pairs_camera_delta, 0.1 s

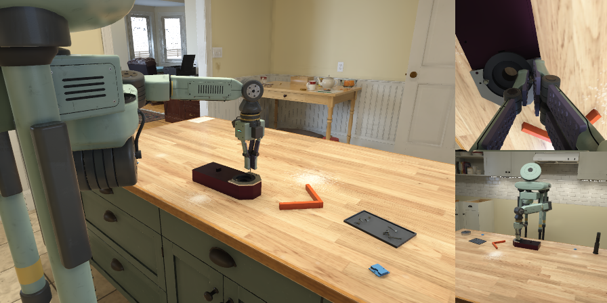R 73 41 1041, 1 95 32, 82 -20 54, 5. Base. Camera 1222, -1 -95 -32

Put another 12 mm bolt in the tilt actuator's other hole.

position x=-1 y=+5 z=+1 rotation rx=-0.2 ry=+0.1 rz=+0.1 grip=-5 | base forward=+0 left=+0 turn_left=+0.0
